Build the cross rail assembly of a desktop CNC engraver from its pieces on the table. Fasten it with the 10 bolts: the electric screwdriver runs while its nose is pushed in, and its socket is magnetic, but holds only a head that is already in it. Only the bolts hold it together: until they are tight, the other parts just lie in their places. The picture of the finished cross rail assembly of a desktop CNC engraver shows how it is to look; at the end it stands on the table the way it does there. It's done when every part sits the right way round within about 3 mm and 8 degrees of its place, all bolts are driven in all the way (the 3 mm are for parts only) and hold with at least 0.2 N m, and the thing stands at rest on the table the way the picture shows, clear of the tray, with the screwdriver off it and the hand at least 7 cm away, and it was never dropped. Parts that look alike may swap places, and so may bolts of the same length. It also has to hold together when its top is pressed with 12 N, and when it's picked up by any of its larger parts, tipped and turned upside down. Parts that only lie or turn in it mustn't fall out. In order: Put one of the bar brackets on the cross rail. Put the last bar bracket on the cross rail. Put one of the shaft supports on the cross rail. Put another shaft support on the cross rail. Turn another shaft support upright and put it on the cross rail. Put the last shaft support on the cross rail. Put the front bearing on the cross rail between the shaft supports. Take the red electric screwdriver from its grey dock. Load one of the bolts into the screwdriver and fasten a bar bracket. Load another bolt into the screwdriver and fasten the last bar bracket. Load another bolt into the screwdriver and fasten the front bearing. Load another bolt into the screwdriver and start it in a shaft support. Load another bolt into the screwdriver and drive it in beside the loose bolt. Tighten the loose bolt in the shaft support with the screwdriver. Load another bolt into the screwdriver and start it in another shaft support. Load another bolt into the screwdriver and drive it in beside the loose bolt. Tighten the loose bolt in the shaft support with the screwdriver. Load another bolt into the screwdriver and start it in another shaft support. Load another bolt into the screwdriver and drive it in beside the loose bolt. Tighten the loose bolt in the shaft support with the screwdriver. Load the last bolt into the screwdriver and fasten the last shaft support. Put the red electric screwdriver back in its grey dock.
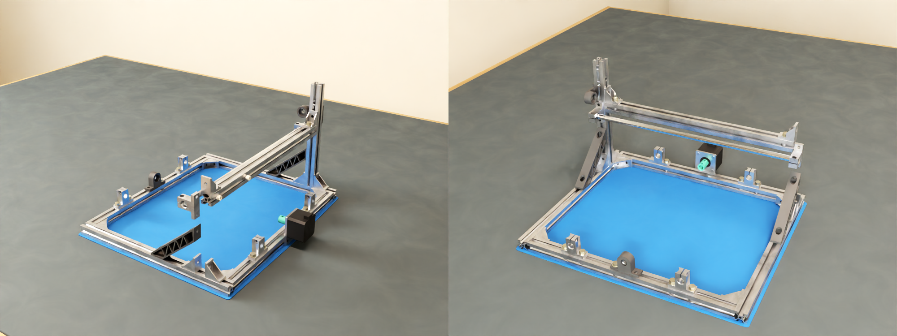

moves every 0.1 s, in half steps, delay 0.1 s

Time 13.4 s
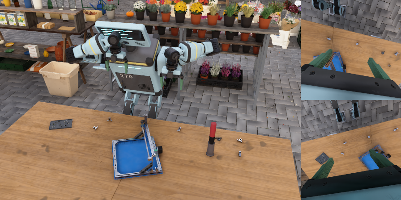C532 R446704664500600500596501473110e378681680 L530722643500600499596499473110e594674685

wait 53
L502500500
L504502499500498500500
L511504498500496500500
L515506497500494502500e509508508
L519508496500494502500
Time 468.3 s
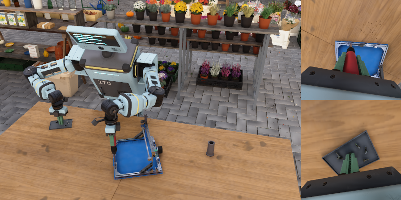C532 R345796654500600501599500483003e291729708 L447755553499600495501505600031e505714606

hold
hold
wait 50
R502496500 L500498500
R507480497500502500500 L500492502
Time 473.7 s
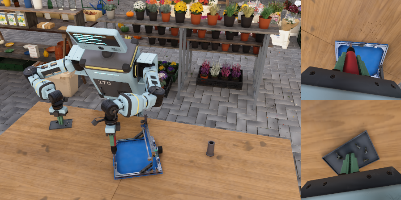C532 R345796654500600501599500483003e291729708 L447755553499600495501505600031e505714606

R514462491498506498500 L499486504
R535458476495526493500 L499476504
R552466463493546486500 L499470504
R561476457493556482500 L499470504
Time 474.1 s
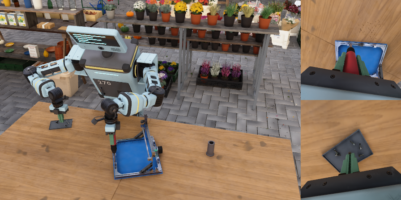C532 R350788650504600498595496470003e293729703 L447752554499600495501505600031e504713606

R559484457494560478500 L496468509502502502500
R559488461494560476500 L485466534507508507500
R556488464496560477500 L476464559511518514500
R554488466499560475500e511512476 L473476574517528526500
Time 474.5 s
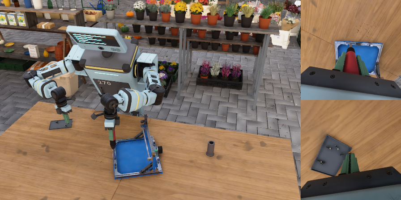C532 R363785641516598490571481433003e296733696 L445745559495600498505502600031e506711606

R554488466499562473500 L474488580522536535500
R554490466501560472500 L476500579522540541500e545538511
R551490467504558470500 L477504577522540545500
R551490467506558469500 L477510577519538547500
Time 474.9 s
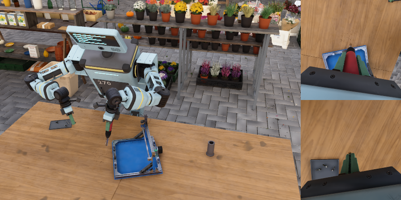C532 R375782634528594481530472409003e299737691 L439743575471594517533493594031e515719608

R549490467509558467500 L475514577515534546500
R552488463509558465500 L469516575510528541500
R554488462511556465500 L465518573508522532500
R559488461513552466500 L469520553504512519500
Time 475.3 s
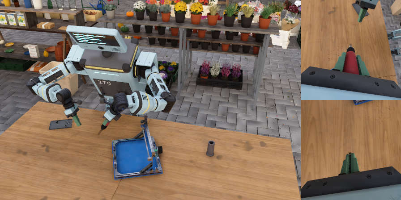C532 R386780626540587472482478404003e303743687 L433747592450580534555499583031e521731612

R563490459513548464500 L476518530502506509500
R567498460513544466500 L487512514
R563506461512538472500e539536469
R547514470507522483500 Le504494499
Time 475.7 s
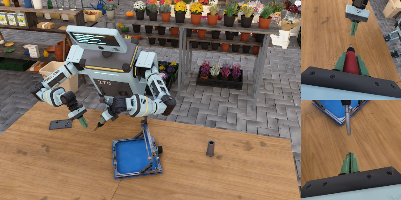C532 R400779618550579465447496415003e312751680 L428750598447576538559501581031e521734613

R529518479
R512512490
R505504497
R500500500
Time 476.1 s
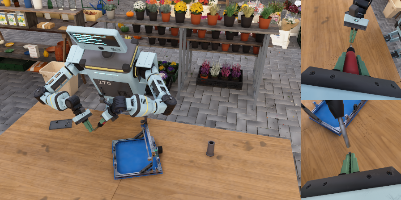C532 R405782614551578464442501419003e315754678 L429750598447576538559501581031e521733612

hold
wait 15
L498498502
L493496507
L490496510
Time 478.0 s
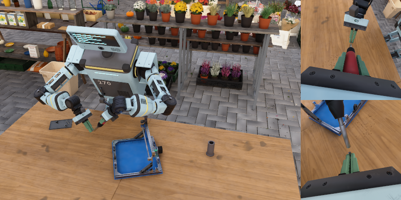C532 R405782614551578464442501419003e315754678 L428750598447576538559501581031e521733612

L490502510
L490506508
L493508507
L493506505498504502500
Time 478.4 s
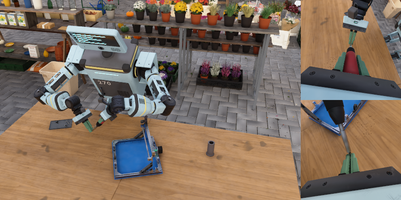C532 R405782614551578464442501419003e315754678 L426751600447576538559501581031e520734612

L495502505490514508500
L495500505483524513500
L496502501481530515500
L496502497481530515500
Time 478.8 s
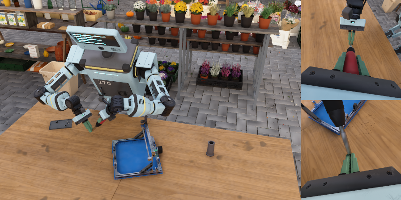C532 R405782614551578464442501419003e315754678 L425751600448576538572516568031e519735612

L498504498480530517500
L502504500480530517500
L504502503480530517500
R502494500 L501502504481530515500
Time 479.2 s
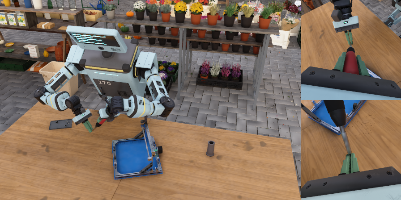C532 R405782614551578464442501419003e315754678 L425752600447576538582533547031e518736612

L499500506479530514500
L497500506481530515500
L497500504481530515500
L496500501481532515500
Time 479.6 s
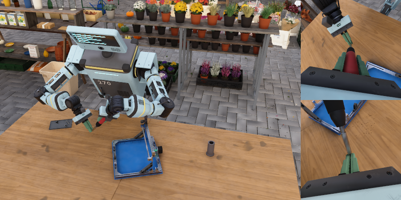C532 R405782614551578464442501419003e315753678 L425752601448577538585545526031e518738613

L498500500480532517500
L498502498480530517500
L500502498481530515500
L500502500490516508500
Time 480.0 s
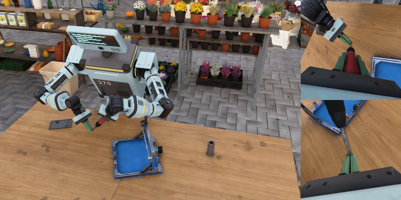C532 R405782614551578464442500419003e315754678 L425752600449577539583556498031e516739612

L500502502519470485500e508492500
L499502504545430466500
L499500504557416458500
L499500504558414456500
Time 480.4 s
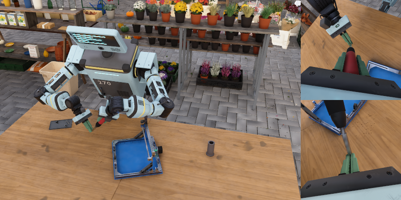C532 R405782614551578464442501419003e315754678 L425752600447576538583535544031e518737613

L497500504558414456500
L498500502552424463500
L500500502531458479500
L500500502
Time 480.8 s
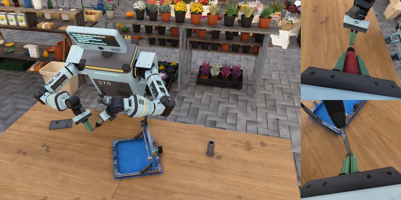C532 R405782614551578464442501419003e315754678 L425752601447576537552495585031e520735612

hold
hold
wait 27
R500498498498502498515
R500500498498502498509
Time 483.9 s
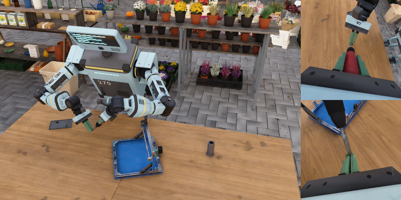C532 R405782614551578464442501419009e315754678 L425752601447576538552494585031e520735612

R502500500500500500500 L498500502500500500500
R497494504 L508490491
R490484510 L523476474500500498500
R471480521507508497500 L535470448498494489500
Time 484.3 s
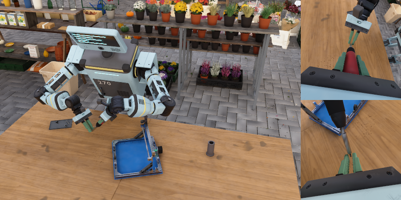C532 R404780615551578464442501419012e314753678 L427750598448577538551493585031e520733612

R455480532517522495500 L540470422496488479500
R446488536530536494505 L539474406494482470500e473440480
R446498534538548493500 L536480401491478464500
R451506533542556492500 L534484401488474459500
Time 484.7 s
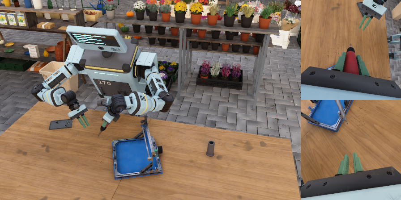C532 R392778623545584468421520443017e308750685 L437745577464589527536486592031e515722608

R455510532542560494497 L531486402484470456500
R456510528540562496500 L531488402482470458500
R460510527538562495500 L530492400481470462500
R462510525537564497500e492492509 L531502404484474468500
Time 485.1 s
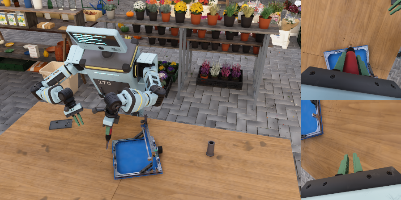C532 R384780628536590474407533485014e306750688 L443743559485598512514490599031e502711605

R460510525535566499500 L532512408485478473500
R463508523533566500500 L528524432489486482500
R465510524530566502500 L515530464
R464510526528568503500 L507528485496500497500
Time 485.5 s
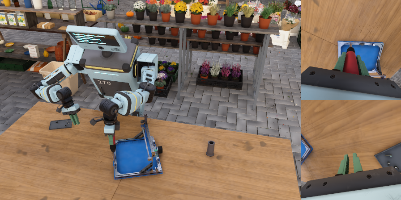C532 R376782633524595482413529539014e305749690 L448748545498600505502495600031e491708605

R462510527528568503500 L503512496
R460510527526570505500
R462512525523570507500
R460514527521570508500
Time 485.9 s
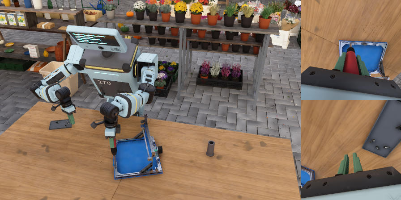C532 R368784639513599491444515582014e304750693 L448749544498600504502496600031e491709605

R458514528518570510500e491496513
R458516528516566511500
R458518528514562513500e482480517
R462522525510548510500
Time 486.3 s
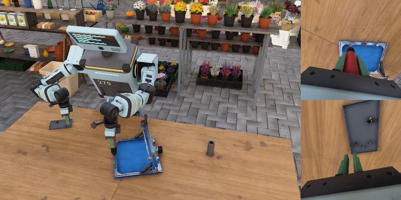C532 R359787645502600499489501599014e301748696 L448749544498600504502496600031e491709605

R472524519505528505500
R486520511502512502500
R495508505
L500498500
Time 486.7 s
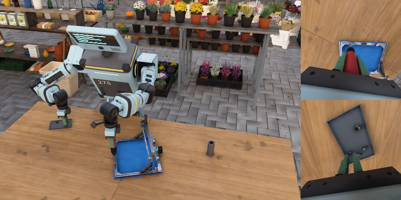C532 R355791648499600501503499600014e300748700 L448749544498600504502496600031e491709605

R500500500
hold
hold
hold
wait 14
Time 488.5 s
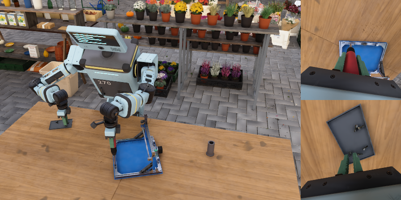C532 R355791648499600501503499600014e300748700 L448749544498600504502496600031e491709605

hold
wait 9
L500502500
L498506500
L498510500
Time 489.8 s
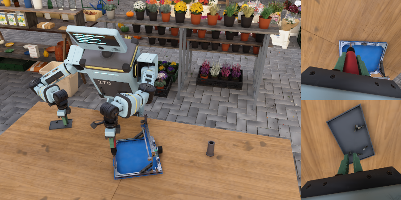C532 R355791648499600501503499600014e300748700 L448750544498600504502496600031e491709605

L500510500
L502510500
L500508502
L498508502
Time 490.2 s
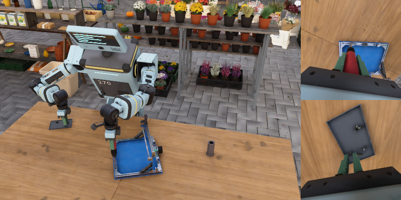C532 R355791648499600501503499600014e300748700 L448753544498600504502496600031e491711605

L500508500
L500510500
L500510500
L500498500
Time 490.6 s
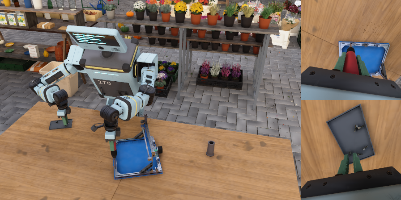C532 R355791648499600501503499600014e300748700 L448754544498600504502496600031e491712605

hold
hold
hold
hold
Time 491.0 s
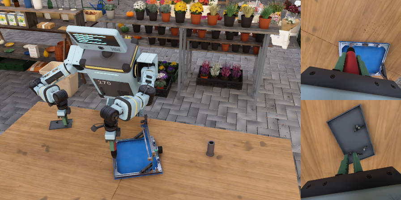C532 R355791648499600501503499600014e300748700 L448754544499600504502496600031e491711605

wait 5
L500500498
L502500498
L502500502
L501502504
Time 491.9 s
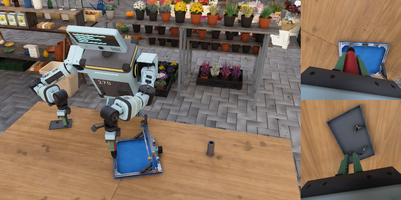C532 R355791648499600501503499600014e300748700 L448754544498600504502496600031e492712605

L499502504
L497500504
L496500501
L496500499
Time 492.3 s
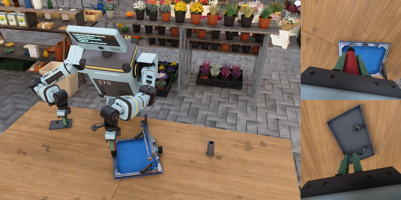C532 R355791648499600501503499600014e300748700 L448754544499600503502497600031e492712605

L497500495
L499500496
L502500498
hold
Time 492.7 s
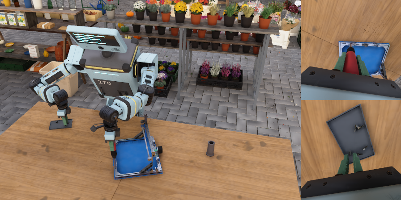C532 R355791648499600501503499600014e300748700 L448754544499600504502496600031e490711605

L502500500
L500500502
hold
hold
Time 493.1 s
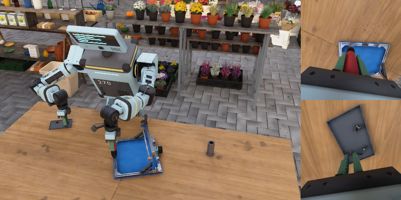C532 R355791648499600501503499600014e300748700 L448754544499600504502496600031e491712605

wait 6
L500504500
L500510500
L500514502
L500516500
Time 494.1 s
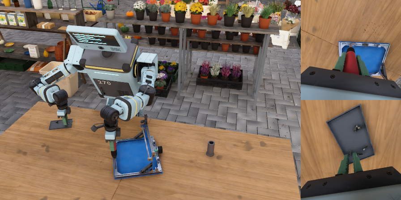C532 R355791648499600501503499600014e300748700 L448755544499600504502496600031e492712605

L500514500
L500514500
hold
hold
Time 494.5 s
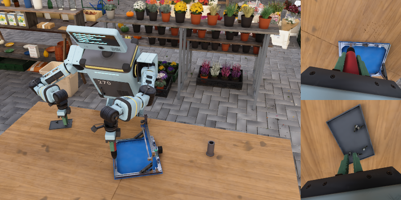C532 R355791648499600501503499600014e300748700 L448756544499600503502497600031e492712605

L498516500
hold
hold
hold
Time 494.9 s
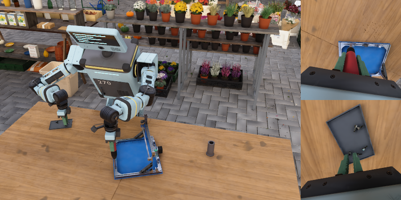C532 R355791648499600501503499600014e300748700 L448756544499600503502497600031e491713605

hold
hold
hold
hold
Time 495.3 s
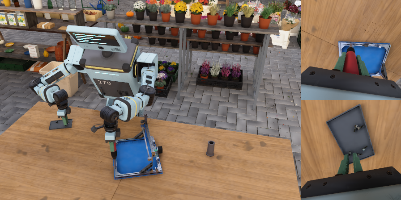C532 R355791648499600501503499600014e300748700 L448756544499600504502497600031e491713605

hold
hold
hold
L500512500
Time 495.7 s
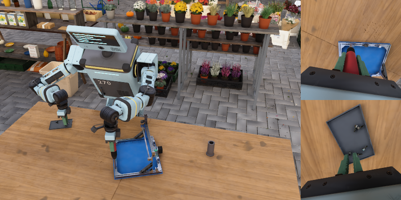C532 R355791648499600501503499600014e300748700 L448756544499600504502496600031e491713605

hold
hold
hold
hold
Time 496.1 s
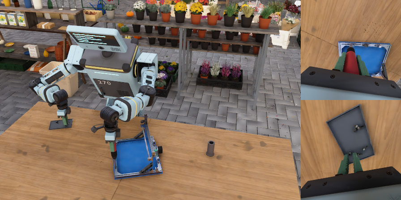C532 R355791648499600501503499600014e300748700 L448756544499600503502497600031e492713605

hold
hold
hold
hold
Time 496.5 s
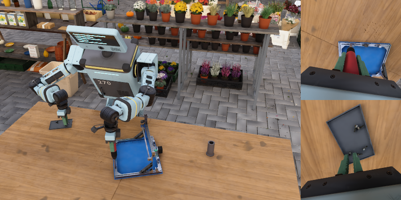C532 R355791648499600501503499600014e300748700 L448756544499600504502496600031e492713605

hold
hold
hold
hold
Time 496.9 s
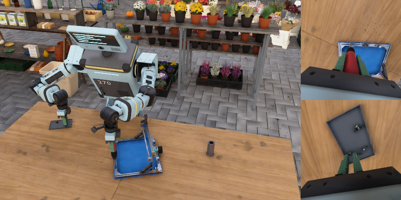C532 R355791648499600501503499600014e300748700 L448756544499600504502496600031e492713605

hold
hold
hold
hold
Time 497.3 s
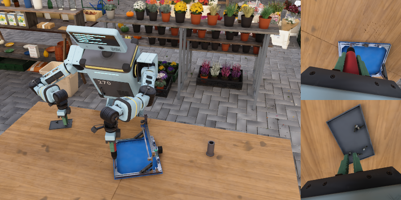C532 R355791648499600501503499600014e300748700 L448756544499600504502496600031e492713605

hold
hold
hold
hold
